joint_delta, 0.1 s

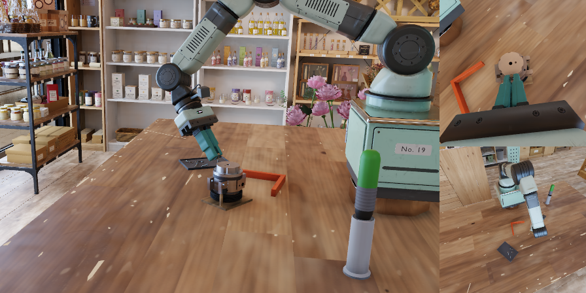R joints 4 62 7 81 16 72 28, 444 53 112, -54 36 -76, 60 80 -4, 6. Camera 312 1167 430, 10 -96 -26, -99 -11 3

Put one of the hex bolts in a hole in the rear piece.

R501504500500501495498498
